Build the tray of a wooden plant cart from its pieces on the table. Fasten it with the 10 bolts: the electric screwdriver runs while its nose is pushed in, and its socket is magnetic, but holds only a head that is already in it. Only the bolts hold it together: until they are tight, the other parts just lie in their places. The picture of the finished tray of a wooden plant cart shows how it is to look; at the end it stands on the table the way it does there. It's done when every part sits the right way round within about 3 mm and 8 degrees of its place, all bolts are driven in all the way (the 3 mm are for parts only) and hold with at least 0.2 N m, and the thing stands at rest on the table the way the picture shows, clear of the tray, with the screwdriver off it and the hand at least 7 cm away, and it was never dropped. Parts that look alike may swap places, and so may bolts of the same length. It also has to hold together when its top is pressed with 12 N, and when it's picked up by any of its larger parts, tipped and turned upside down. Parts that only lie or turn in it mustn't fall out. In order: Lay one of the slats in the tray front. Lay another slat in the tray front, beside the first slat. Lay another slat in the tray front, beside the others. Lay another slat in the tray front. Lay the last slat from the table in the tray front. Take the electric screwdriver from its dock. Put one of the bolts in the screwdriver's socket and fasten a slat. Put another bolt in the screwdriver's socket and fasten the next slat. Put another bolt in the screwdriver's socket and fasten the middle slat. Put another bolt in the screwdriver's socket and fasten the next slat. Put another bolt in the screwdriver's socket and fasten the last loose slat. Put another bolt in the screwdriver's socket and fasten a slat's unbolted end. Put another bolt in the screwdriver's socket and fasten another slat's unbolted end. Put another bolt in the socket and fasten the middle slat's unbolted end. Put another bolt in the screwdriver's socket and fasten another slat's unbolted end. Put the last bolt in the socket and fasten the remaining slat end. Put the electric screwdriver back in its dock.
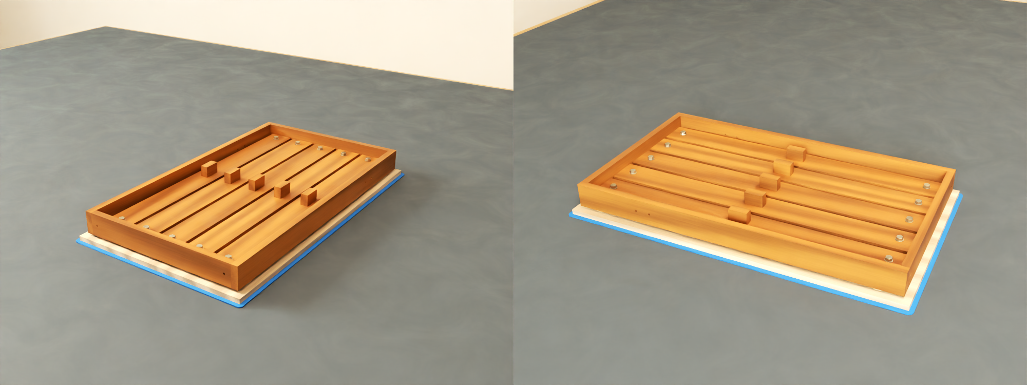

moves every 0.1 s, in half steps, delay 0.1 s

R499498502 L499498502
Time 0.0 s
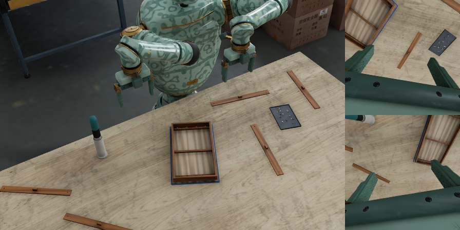C544 R450751534500600500588500547110e498732575 L546760573499600501588501547110e592713629

hold
hold
R500500500
L500500500
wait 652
R497496503501502503500 L501500503
R488490501501504512500 L509504509
R475480502505508524500e497504497 L519512517500502500500
R462466502509516539500 L530520527
R450452504511522553500 L543524535500502500500
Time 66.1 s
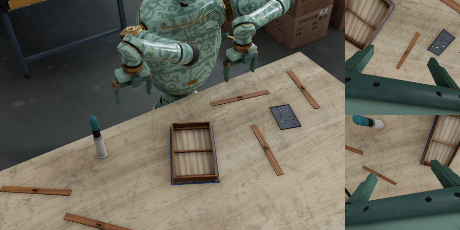C544 R447748534487599503590511542110e498732575 L549762576499600501589501546110e594714631

R442434507513530567500e485528476 L557532543500504500500
R446418513514534576500 L566536549500506500500
R461408519514536581500 L568536555
R480402526513538583500 L568534559500504500500
R499402530512540585500 L568536559503506499500
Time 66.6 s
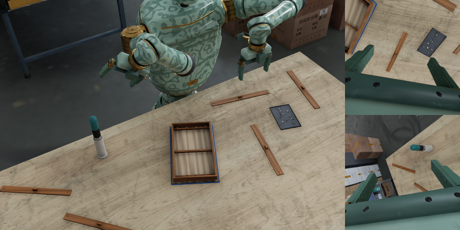C544 R434727537432568528574564521110e493740569 L566772588498600500590501543110e610721643

R520404533508542585500 L569536557503506499500
R543412537505542581500e480544482 L568536555
R562422539504544579500 L568534553500504500500e536544571
R579436540501544575500 L568536553500506500500
R591452537498544572500e484534493 L570538554501506498475
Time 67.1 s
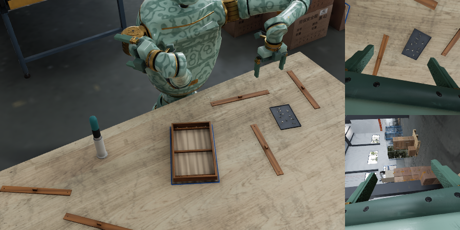C544 R445703547422505562513599508110e489751564 L585782604498600500592502538110e622732663

R598464535496542568500 L568536555501504498500
R604480538493542565500 L566538558501504498460
R607502531491542559500 L568540555503506499475
R607518526486542555500 L569540551502506501500
R598532526483540552500e442534474 L567540552500504500500
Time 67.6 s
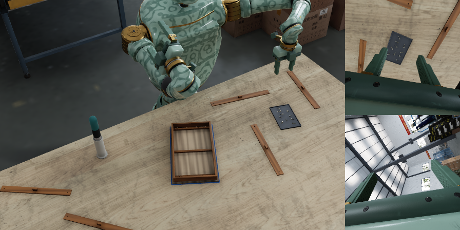C544 R473698555459472587456589508110e483760561 L605793618498600500594502533060e627742685

R593546527480538550500e424530468 L568540555501504498500
R590560523475538546500e418518468 L569540555501504498500
R586572514472538542500e421506471 L570542554500504500500
R577580510470534541500e422496474 L568544553500506500500
R566588510467532540500e430488480 L564546553501506498500
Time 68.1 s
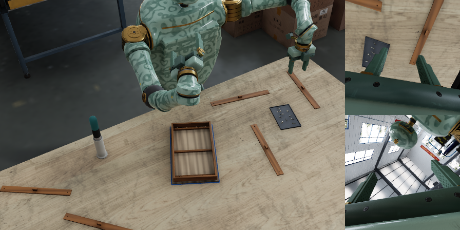C544 R499713560503483599424564513110e465766554 L624805632498600500596502529060e625749704

R553596504462530536500 L558550550499504497500
R545604498458528534500e446482489 L553550548499504497500
R531608494456524530500 L545542540
R517610488450520528500 L536534532500502500500
R506610483449516525500 L522524523500502500500
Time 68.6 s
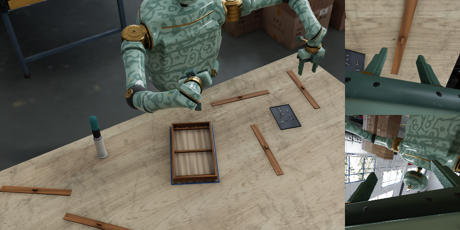C544 R511742560527525593410542514110e449763550 L639818645498600499597502526060e621751714

R496608480445510524500 L513512515
R483606475442506522500 L506504507
R470600469437500518500
R457594463434490516500
R447586461433482513500
